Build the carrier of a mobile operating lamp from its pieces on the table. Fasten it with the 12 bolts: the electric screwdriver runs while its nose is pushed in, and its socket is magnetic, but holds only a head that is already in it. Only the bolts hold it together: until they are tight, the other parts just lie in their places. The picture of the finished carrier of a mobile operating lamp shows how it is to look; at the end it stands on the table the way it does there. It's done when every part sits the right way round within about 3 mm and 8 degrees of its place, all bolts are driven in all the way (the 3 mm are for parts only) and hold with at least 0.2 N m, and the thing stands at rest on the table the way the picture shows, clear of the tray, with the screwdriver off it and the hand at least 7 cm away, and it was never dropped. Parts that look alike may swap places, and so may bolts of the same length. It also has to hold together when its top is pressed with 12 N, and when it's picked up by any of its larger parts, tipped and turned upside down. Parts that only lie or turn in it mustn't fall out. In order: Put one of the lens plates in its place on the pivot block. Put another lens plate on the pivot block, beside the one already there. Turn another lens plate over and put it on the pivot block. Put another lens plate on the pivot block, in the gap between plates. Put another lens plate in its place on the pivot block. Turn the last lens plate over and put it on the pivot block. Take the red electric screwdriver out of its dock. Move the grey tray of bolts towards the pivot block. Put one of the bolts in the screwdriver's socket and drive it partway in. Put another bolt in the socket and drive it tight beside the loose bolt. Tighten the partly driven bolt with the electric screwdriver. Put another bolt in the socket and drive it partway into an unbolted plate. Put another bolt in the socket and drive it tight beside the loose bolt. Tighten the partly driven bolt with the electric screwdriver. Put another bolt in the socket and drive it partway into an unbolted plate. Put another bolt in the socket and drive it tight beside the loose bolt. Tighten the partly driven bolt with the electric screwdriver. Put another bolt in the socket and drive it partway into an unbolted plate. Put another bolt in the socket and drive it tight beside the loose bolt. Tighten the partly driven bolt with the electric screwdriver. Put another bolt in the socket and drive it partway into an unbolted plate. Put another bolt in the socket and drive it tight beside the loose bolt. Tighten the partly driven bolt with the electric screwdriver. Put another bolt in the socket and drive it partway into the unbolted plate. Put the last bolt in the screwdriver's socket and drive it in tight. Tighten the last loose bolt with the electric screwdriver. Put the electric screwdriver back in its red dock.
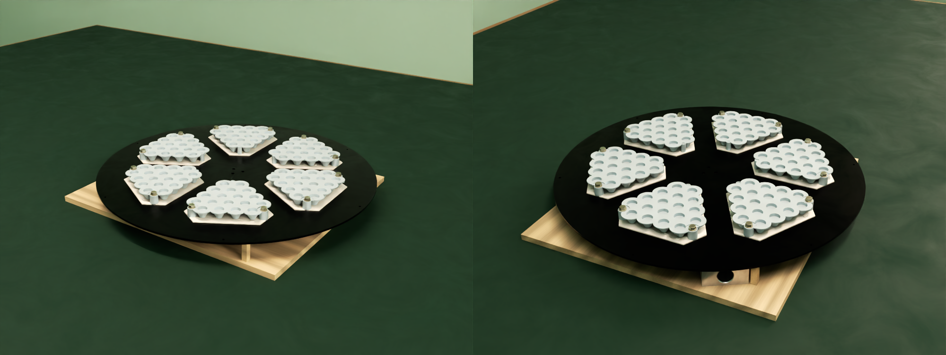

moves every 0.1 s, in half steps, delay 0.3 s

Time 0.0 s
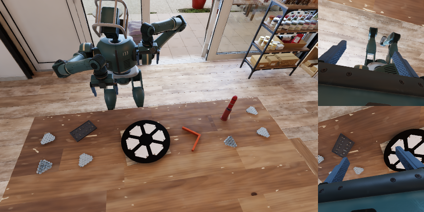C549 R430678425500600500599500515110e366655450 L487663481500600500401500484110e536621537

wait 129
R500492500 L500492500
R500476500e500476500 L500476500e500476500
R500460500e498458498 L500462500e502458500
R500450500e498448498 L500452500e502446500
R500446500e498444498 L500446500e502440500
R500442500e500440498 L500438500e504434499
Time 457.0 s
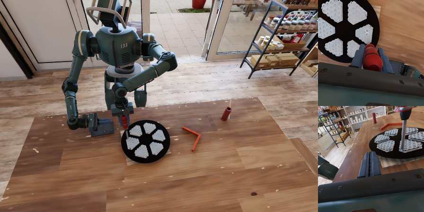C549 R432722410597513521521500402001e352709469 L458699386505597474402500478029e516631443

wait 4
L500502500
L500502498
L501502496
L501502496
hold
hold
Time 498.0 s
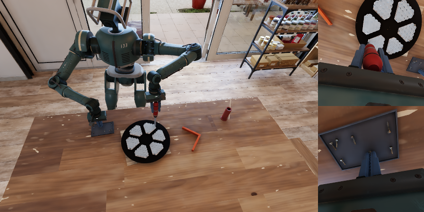C549 R408747416500600500402500483001e344688455 L501698411507596475404500473029e555634472

R506466499500490492500 L471466498500508500500
R510468498503482483500 L452468496502512500500
R516474497503470473500 L434472495502516500500
R522482495502460463500 L419476494500522502500e457470460
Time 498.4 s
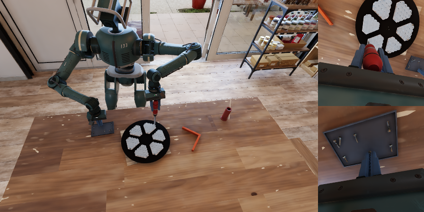C549 R409743416501600501402501481001e344686455 L500694411507596475403500475029e554632473

R525486495499456457500 L413476494500524502500
R527486492495454454500 L410476492500524500500
R527486492492454451500 L407478493500526500500
R527484494487456450500 L402478492500526500500
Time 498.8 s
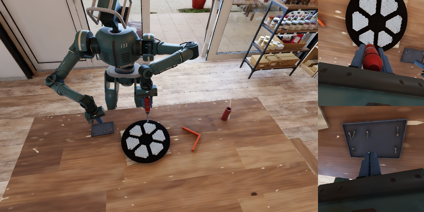C549 R412737415520598505410520461001e340685456 L486688410503597475401500487029e547627465

R525484495484458452500 L405476493500526500500e435478463
R523486495482462455500 L407474497498524502500
R525486495480464453500 L411474496498524502500
R525484495475466450500 L412476498498524500500
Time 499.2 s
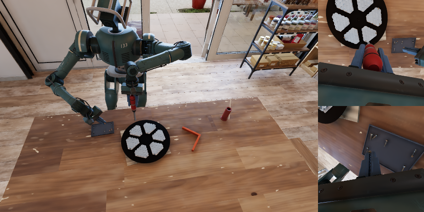C549 R419734413551585511441544432001e337689461 L466683409499597475400500506029e534623455

R523482495471468447500 L418478497498524500500
R523480495469472447500 L423480496498522500500e441490482
R523480493469476447500 L440488496498516500500
R523480493466478446500 L457498499498512500500
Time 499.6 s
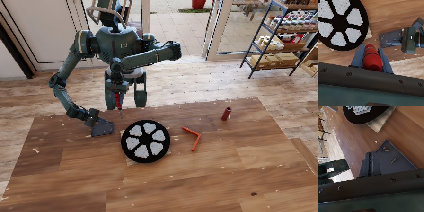C549 R424730412575565516479546414001e338695464 L446678408494597475403500524029e519619449

R519482494465484450500 L478506501
R517484494469488458500 L490508500
R514488497477492468500 L498506500500502502500
R508492498485496479500
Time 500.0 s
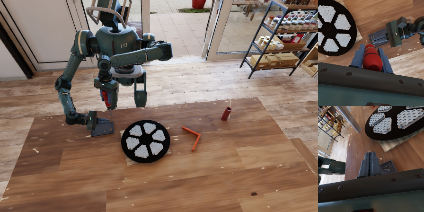C549 R429725410592535519511524404001e344703467 L432676408491596476407500537029e509618446

R504496499492498489500 L502498502500500500500
hold
L500498500
R500500500500500500500
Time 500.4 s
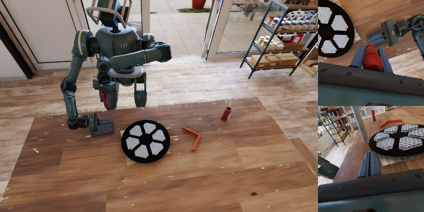C549 R432723410597515520520502402001e350707468 L431677408489596476408499539029e508619445

hold
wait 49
L500502500
L498510498
L498518498
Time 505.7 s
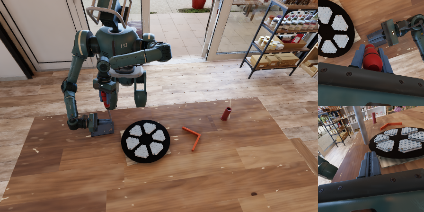C549 R432722410597513521521500402001e351708468 L431677408490596476408500538029e508619445

L498516498
L500510500
L498508500
L498508500500490500500
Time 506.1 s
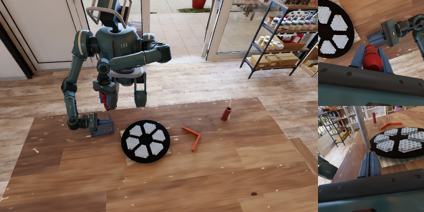C549 R432722410597513521521500402001e351708468 L430680408490596476408500538029e508620444

L502504500500464500500
R500498500 L504502499500444500500e472480504
L504500501500438500500
L502498502500436500500
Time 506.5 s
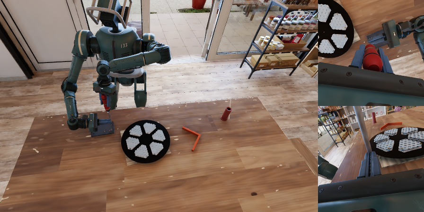C549 R432723410597514521521500402001e351708468 L430682408491596475405500532029e507621444

L504500501500436500500
L502500502500436500500
L503500504500436500500
L503500504500436500500e468488503
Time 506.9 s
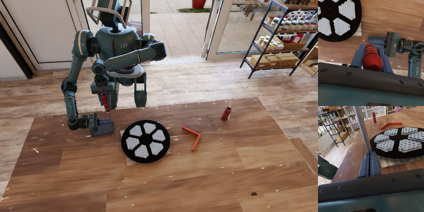C549 R432722410597514521521500402001e351708468 L431682408504597474401500485029e501617445

L505500503500436500500
R500498500 L503500504500446500500
L502500502500472500500
hold
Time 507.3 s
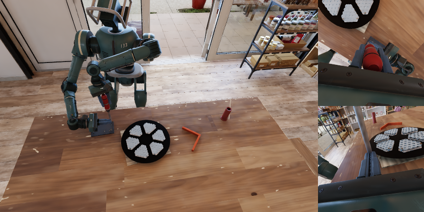C549 R432722410597514521521500402001e351708468 L432682408516596479420500440029e494615445

hold
hold
hold
hold
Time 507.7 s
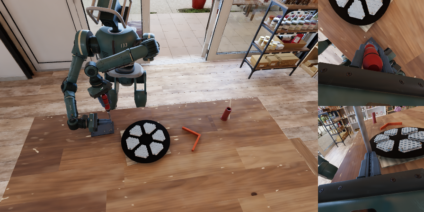C549 R432722410597514521521500402001e351707468 L433682408519596482432500426029e491615445

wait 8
R500500500500500498514
R500500500500500498506
hold
hold
hold
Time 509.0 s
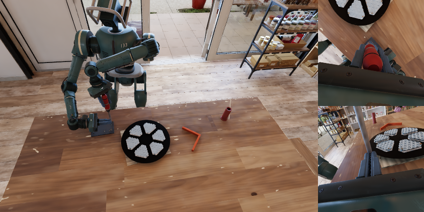C549 R432722409597513521521500402006e351707468 L433682408519596482432500426029e491615445

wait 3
L498498500
L498496500
hold
R496498499 L500490500
R491500498500500502505 L500484500
R487502497506500507500 L506480501500502500500
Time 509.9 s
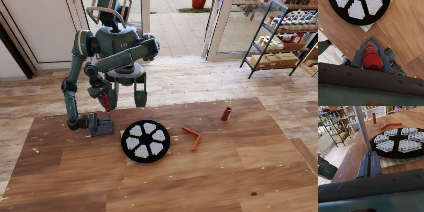C549 R432722409597513521521500402005e351708468 L432682408520596482432500426029e491615445

R485504497511502514500 L517480503500504500500
R485506497515506523500 L536486505500512502500
R487508499521508532500 L557494509502520502500
R490512500529512543500e474478491 L584508511502526500500e590498518
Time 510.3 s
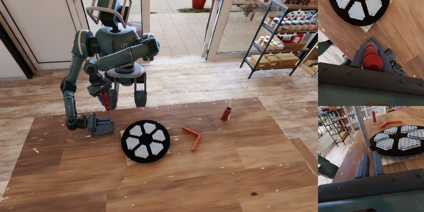C549 R430723409597516521520504402010e350707468 L433679408519596482431500427029e491614446

R492518500533516550500 L605520513500532500500
R492520500533520550500 L608526516500534500500
R490518500531524549500 L602526518502534500500e606520537
R486516501528528547500 L595522517502534500500
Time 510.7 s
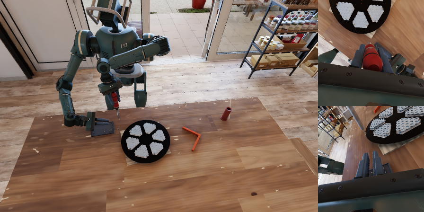C549 R427725409591538519509526404010e345703467 L448680410515597479420500440029e505613448

R488514500526530548500 L590518518500532500500
R487516499524532548500 L579522516500528498500
R487516499523536550500 L566528511500522498500
R487514499520540549500 L544532507500516498500e540522526
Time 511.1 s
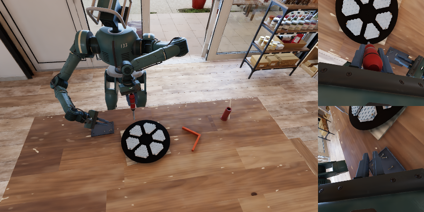C549 R425729409577561516483544412010e340696463 L468685412510597477408499460029e530617456

R489512498518540545500 L525530503500510500500
R489512498513542542500 L510522500
R487514499509542543500 L504516499
R485512499505544544500 L500508502
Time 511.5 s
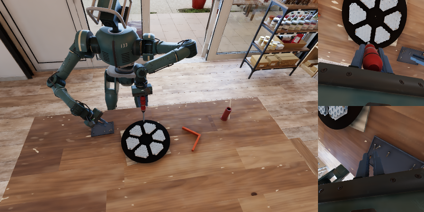C549 R422733408551586510440544433010e341688458 L483692415506596474403500478029e544624464

R485512497503548544500
R487514499500544539500 L500498500
R491518498498536531500
R493524497499524523500
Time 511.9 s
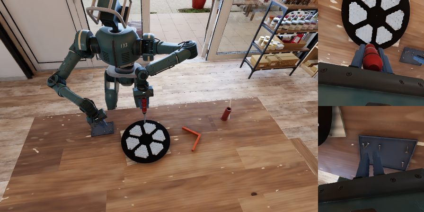C549 R419735408527596505414526457010e345683452 L484695415505597475402500478029e546626464

R493526497499514515500
R498522498499508506500
R500514500
R502506500
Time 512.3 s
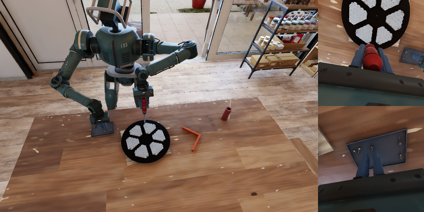C549 R417740407502600501401502483010e352682449 L484695415505597475402500478029e546626464

hold
hold
hold
hold
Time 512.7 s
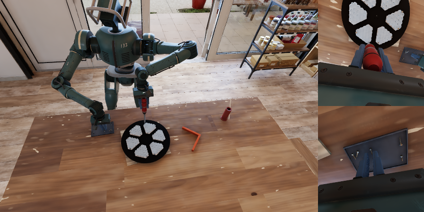C549 R417743407500600501401500486010e354683449 L484695415505597475402500478029e546626464

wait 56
L500500500
L500502498
L500504498
L500504500
L500502500
L500502500
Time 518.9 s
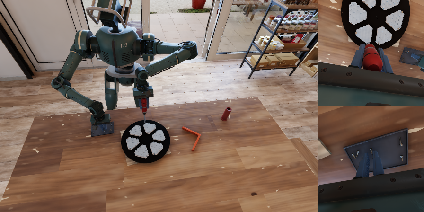C549 R417743407500600501401501486010e354683449 L484695415505597475402500478029e545626464

hold
L500500500
L500502500
hold
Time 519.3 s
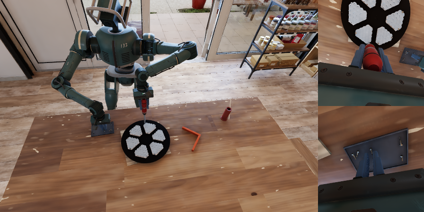C549 R417743407500600501401501486010e354683449 L484696414506597475402500478029e545626464

hold
R500502500
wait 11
L500498500
hold
L502498500
hold
hold
L500500500
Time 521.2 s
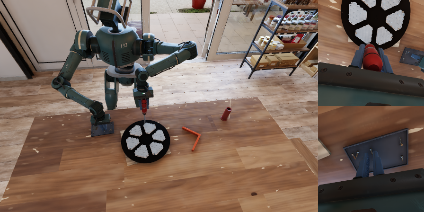C549 R417743407500600501401501486010e354683449 L484696414506597475402500478029e545627464

L500502500
L500502500
hold
hold
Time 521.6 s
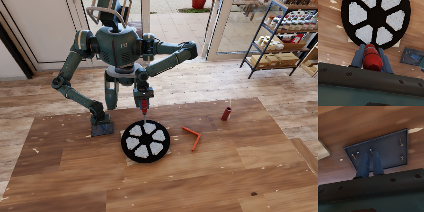C549 R417743407500600501401501486010e354683449 L484696414506597475402500478029e546627464

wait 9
L500502500
L498504498
L498506498
L500504500
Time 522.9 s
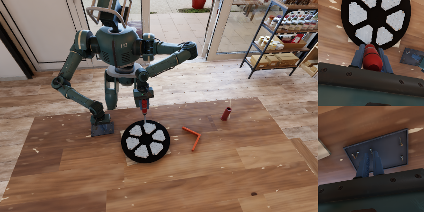C549 R417743407500600501401501486010e354683449 L484697414506597475402500478029e546627464

L500504500
hold
hold
L500502502
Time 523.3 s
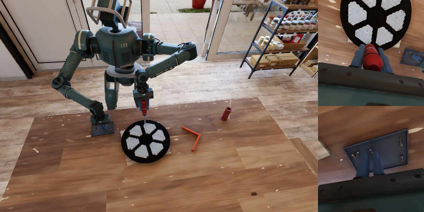C549 R416743407500600501401501486010e354683449 L484698414506597475402500478029e545627463

hold
hold
hold
hold
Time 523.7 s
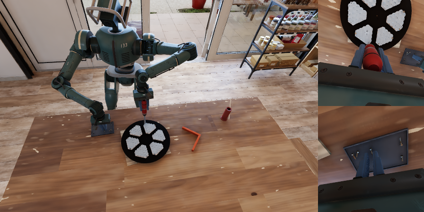C549 R416743407500600501401501486010e354683449 L484699414506596474402500478029e545627463

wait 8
L502502502
L503500505
L503500505
hold
hold
L500502500
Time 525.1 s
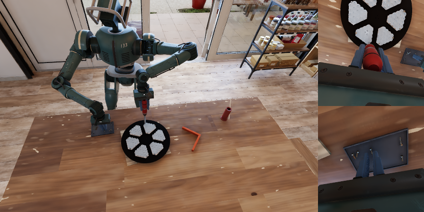C549 R417743407500600501401501486010e354683449 L484699415505596474402500478029e546628464

hold
L498502498
hold
hold
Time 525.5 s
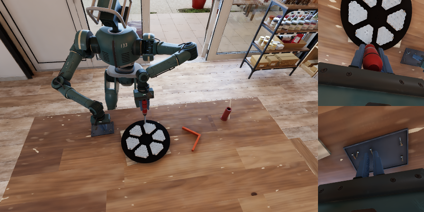C549 R417743407500600501401501486010e354683449 L484699415505596474402500478029e546628464

L500502500
hold
hold
hold
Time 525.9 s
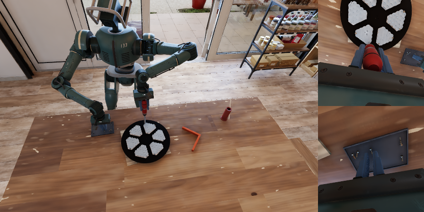C549 R416743407500600501401501486010e354683449 L484699414506596474402500478029e546628463

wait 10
R500502500500506500500 L500504502
R498506502500514500500 L500506502
R500510502500518500500 L500510502
R500512500500518500500 L500510502
R500512498
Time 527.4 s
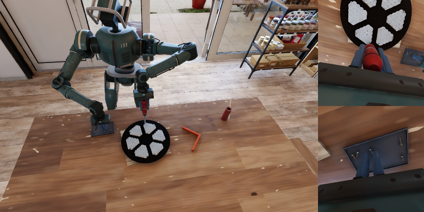C549 R416743407500600501401501489010e354683449 L484699415505596474402500478029e546628464

R500512498500504500500
R500510500
hold
R500502500
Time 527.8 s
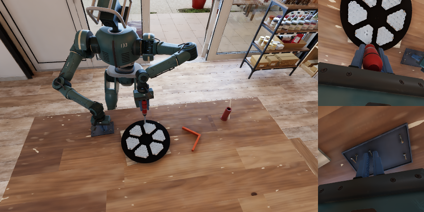C549 R416746408501600501400501499010e354685449 L484699415506596474402500478029e546628463

R500502500500500500497
hold
R502502502500500500500
hold
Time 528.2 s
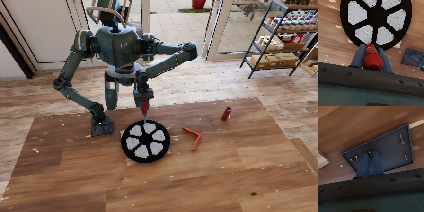C549 R416747408500600501400500499010e354685450 L484699415506596473402500478029e546628463

hold
L500508502
L502508502
R502502498 L502508502
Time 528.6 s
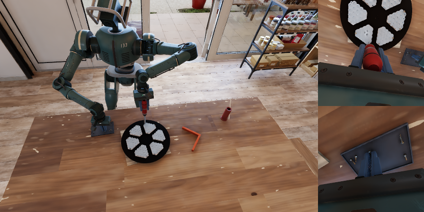C549 R416747408500600500400500500004e354685450 L484699415506596473402500478029e546628463

R501502496
R501502494
R501502494
hold
